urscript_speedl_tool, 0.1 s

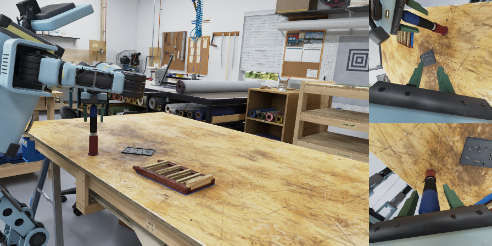R -397 279 1396, -1 100 0, 98 1 22, 60. L -425 217 1578, 48 71 -52, -48 70 52, 33. Base. Camera 447, 1 19 98, 100 -6 0

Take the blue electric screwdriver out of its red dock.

speedl(in_tool([0.000, 0.000, 0.000, 0.00, 0.00, 0.00]), a=5) # right
rq_move(115) # right
speedl(in_tool([0.000, 0.000, 0.000, 0.00, 0.00, 0.00]), a=5) # left
rq_move(177) # left
set_base([0.000, 0.000, 0.00])
